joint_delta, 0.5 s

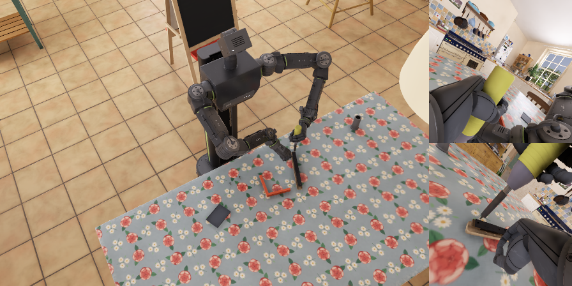R joints 70 4 -116 99 14 -64 96, 413 131 794, 12 7 -99, 86 50 14, 0, tips 14 33 90, 16 41 91, 5 38 53, -9 36 47, -19 35 43. L joints 75 75 -121 118 53 33 84, 403 153 958, -8 -98 -20, -99 11 -14, 0, tips 14 -36 101, 18 -41 105, 5 -36 101, -10 -38 103, -23 -39 91. Torso joints 735. Base. Camera 1294 -691 2513, -55 25 -80, 49 87 -6

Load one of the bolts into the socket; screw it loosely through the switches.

R500500500500500500500501t501505498i501496498r500500500l500500500 L481493505496520506473500t502478489i497527483m499503498r500500500l501503499 B500500500
